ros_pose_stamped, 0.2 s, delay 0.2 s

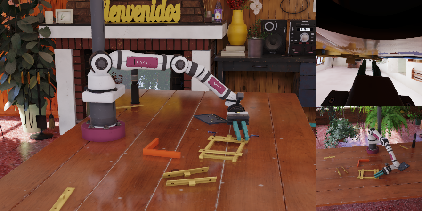R 537 -23 28, 19 -92 -34, 98 20 0, 16. Camera 556 -1611 514, -20 95 -23, 98 20 -1
pose: {position: {x: 0.5372, y: -0.0226, z: 0.0275}, orientation: {x: 0.519, y: 0.634, z: -0.362, w: 0.446}}
gripper: {position: 0.0161}

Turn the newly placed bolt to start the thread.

pose: {position: {x: 0.5386, y: -0.0240, z: 0.0398}, orientation: {x: 0.512, y: 0.663, z: -0.344, w: 0.424}}
